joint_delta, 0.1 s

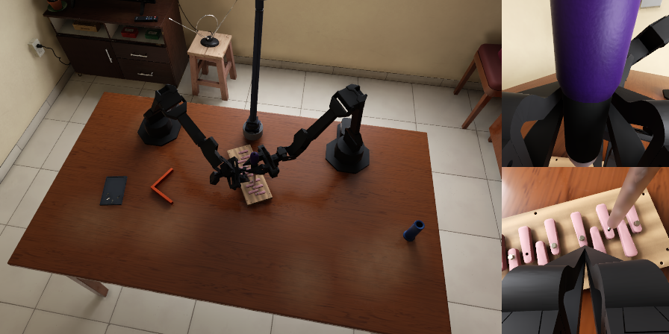R joints 54 32 87 40 45 102, 305 26 36, -16 55 -82, 96 29 0, 0. L joints 57 9 128 -1 -47 0, 339 36 194, 53 -85 0, -85 -53 -1, 29. Camera 1114 200 1395, -54 -10 -83, -18 98 -1

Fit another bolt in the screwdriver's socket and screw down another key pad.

R501503506510488488500 L498504503498492501490
